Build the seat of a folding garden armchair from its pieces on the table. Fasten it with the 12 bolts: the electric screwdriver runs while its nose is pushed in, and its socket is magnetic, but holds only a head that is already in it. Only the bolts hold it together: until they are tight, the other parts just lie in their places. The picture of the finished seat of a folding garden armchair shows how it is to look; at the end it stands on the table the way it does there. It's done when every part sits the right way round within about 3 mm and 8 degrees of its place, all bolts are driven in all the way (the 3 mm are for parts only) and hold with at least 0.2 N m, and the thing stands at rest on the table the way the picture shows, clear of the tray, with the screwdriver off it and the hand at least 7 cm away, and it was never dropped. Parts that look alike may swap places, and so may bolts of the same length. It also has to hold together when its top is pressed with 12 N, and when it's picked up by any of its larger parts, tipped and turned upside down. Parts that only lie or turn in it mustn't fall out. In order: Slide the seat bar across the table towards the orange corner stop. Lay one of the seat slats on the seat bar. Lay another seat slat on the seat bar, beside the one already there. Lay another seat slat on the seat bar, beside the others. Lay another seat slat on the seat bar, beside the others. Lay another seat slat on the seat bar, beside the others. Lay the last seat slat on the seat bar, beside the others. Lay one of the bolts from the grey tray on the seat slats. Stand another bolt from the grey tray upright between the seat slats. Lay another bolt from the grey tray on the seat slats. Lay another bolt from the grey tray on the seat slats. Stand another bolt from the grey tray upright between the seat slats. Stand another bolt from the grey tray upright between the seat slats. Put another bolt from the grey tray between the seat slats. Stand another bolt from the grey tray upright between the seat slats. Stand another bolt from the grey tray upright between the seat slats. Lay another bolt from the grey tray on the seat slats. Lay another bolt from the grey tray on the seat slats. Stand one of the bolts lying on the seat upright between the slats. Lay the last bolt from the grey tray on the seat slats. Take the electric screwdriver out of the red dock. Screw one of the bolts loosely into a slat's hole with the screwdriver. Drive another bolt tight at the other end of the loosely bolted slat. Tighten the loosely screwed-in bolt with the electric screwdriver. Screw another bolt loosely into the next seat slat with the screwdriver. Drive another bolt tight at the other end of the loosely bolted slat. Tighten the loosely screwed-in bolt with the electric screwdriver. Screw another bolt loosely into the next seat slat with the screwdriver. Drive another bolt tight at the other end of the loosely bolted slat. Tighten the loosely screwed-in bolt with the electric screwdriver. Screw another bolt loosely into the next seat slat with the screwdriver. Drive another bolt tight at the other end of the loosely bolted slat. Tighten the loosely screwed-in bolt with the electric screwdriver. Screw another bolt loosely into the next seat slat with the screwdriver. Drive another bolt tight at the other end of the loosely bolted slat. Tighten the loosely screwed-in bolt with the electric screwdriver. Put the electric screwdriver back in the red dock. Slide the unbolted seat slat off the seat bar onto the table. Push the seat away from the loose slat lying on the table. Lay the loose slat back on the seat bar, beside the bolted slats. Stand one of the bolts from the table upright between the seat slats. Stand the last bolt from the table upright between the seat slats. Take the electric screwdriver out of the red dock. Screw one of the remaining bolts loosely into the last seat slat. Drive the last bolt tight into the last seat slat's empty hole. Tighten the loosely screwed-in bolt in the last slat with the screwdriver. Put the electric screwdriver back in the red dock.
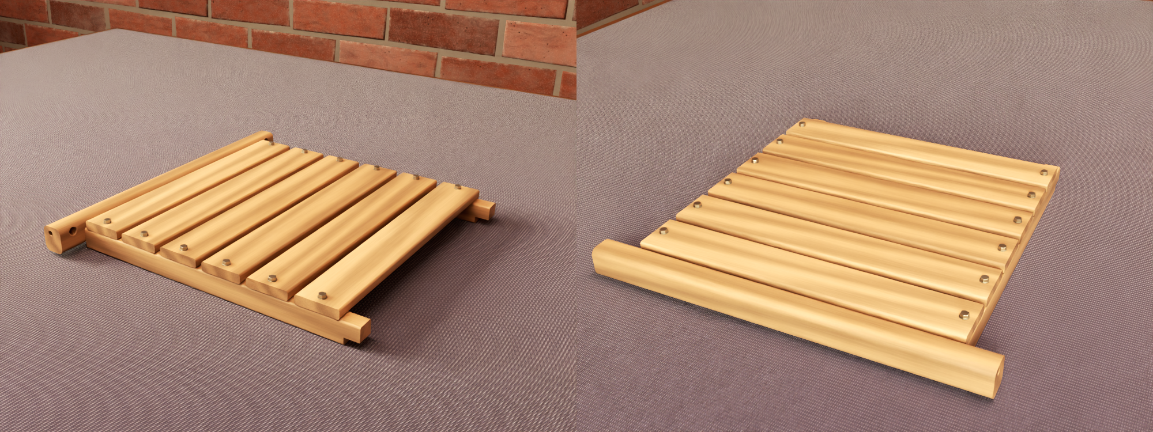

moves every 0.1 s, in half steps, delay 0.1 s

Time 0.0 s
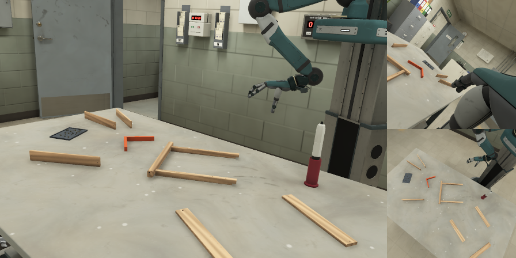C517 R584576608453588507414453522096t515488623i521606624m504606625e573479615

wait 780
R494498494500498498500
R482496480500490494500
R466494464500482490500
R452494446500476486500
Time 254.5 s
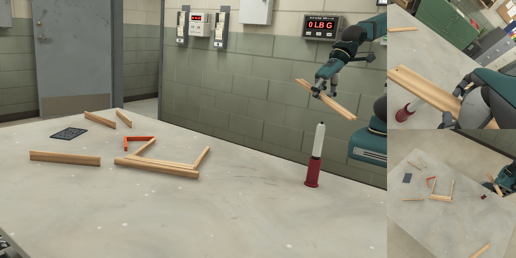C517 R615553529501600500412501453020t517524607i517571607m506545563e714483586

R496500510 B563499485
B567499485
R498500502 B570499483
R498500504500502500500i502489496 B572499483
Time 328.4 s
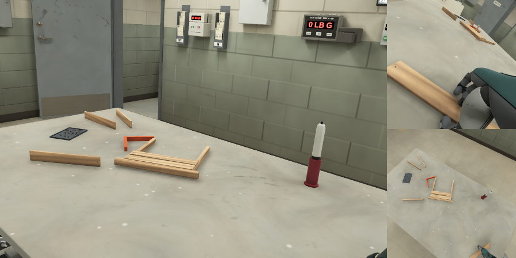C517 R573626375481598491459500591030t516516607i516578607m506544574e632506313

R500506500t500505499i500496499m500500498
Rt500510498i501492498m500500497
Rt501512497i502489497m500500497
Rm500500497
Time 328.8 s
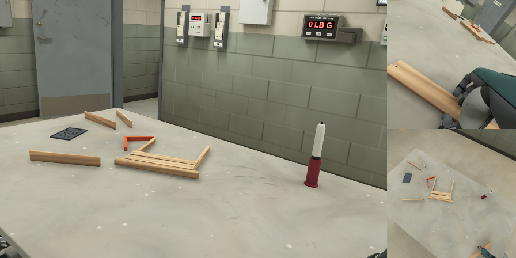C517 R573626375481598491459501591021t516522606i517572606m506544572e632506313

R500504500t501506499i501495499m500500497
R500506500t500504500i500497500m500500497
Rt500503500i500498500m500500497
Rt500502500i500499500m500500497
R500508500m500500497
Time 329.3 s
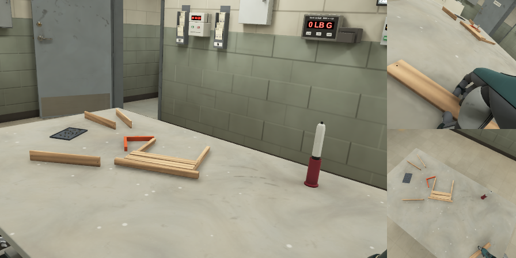C517 R573626375481598491459500591020t517523605i517571607m506544568e632506313

Rt500504500i501495499m500501498
Rt500508498i501491497m500501498
Rm500501498
Rt500510498i501490497
R500506502
Rm500500499
hold
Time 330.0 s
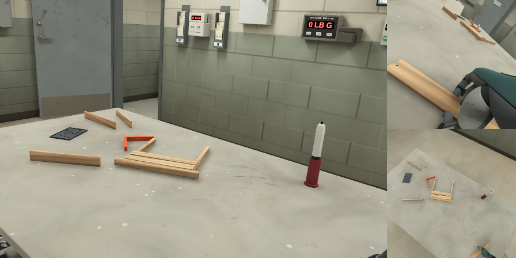C517 R573626374481598491459501591020t517523605i517571607m506545564e632506313

hold
hold
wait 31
R500502502
R500490502
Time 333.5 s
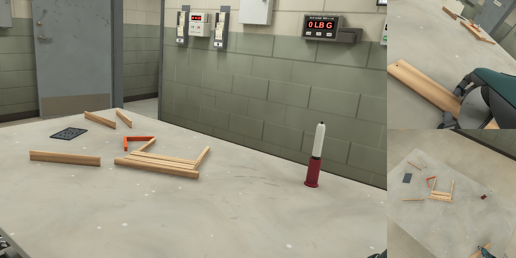C517 R573626375481598491459501591020t517523606i517571607m506545563e632506313

R500468502
R500440502
R504420502t501511497
R510410504
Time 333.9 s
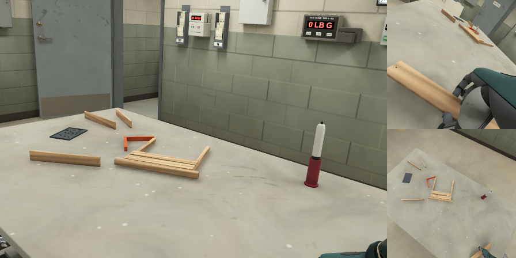C517 R573616375481598491459500591020t516523607i517570607m506545563e636501309

R528410504502502498500
R552414504502502496500
R568422502502502492500
R572426504504502492500
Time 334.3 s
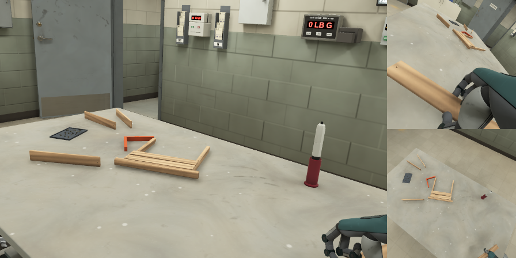C517 R580600376483598493460500592020t516523607i517570607m506545563e644494302

R574430504504502492500
R576430504504502492500
R576430502502502492500
R576428502502504492500
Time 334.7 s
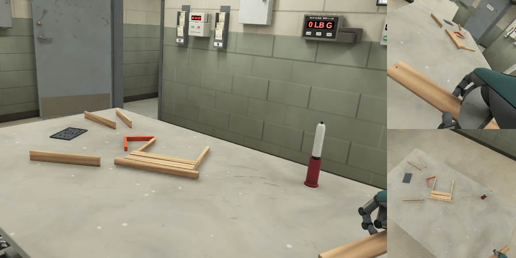C517 R595585376487599496461499592020t516523607i517570607m506545563e655487292

R576428504502504492500
R578430510502504490500
R578430512502504490500
R580428510502506490500
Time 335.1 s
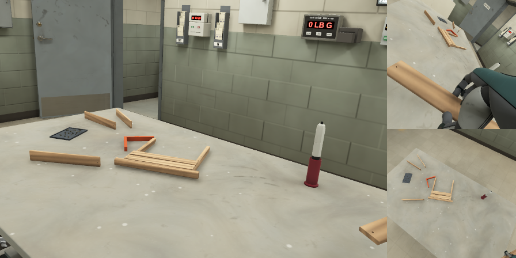C517 R611571377493600498464499593019t516523607i517570607m506545563e663484281

R578428506502506492500
R574432506502506492500
R564444506500504492500
R548460506500504494500
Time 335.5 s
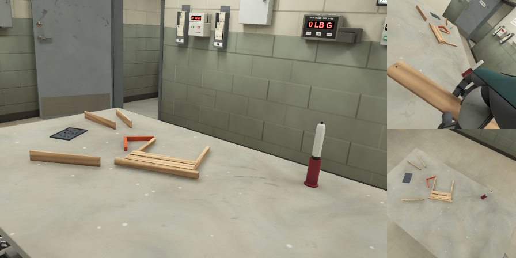C517 R627555378499600500468500595019t516523607i517570607m506545563e669482271

R530476504
R516490502
hold
hold
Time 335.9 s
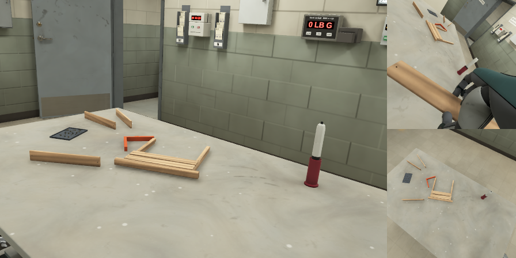C517 R631552379500600500469500595019t516523607i517570607m506545563e670482270

hold
hold
B501500500
Rt501511496 B505500500
B511500500
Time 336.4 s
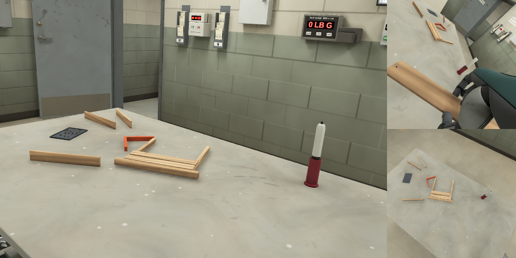C517 R631552379500600500469500595019t516523607i517570607m506545563e670482270

B518500500
B524500499
B530500499
B535500499
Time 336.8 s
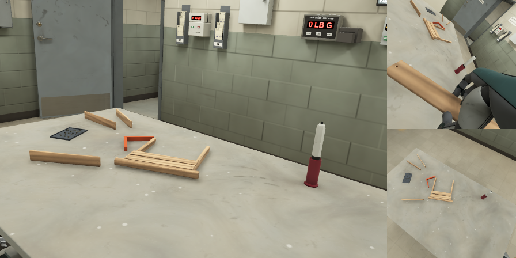C517 R636552385500600500469500595019t516523607i517570607m506545563e674482275

B541500499
B546500499
B552500499
B556500499
